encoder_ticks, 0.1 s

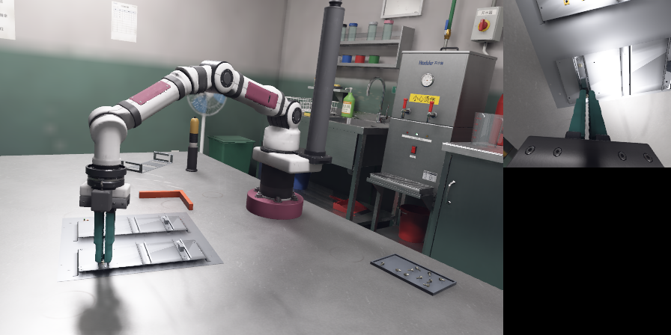R joints -17 68 50 -18 70 -67, 536 165 27, 2 4 -100, -89 45 0, 4. Camera 711 862 376, -57 -79 -22, -82 56 10
1860,2823,2612,1846,2849,1281,4

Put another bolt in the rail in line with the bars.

1857,2819,2623,1846,2837,1391,0
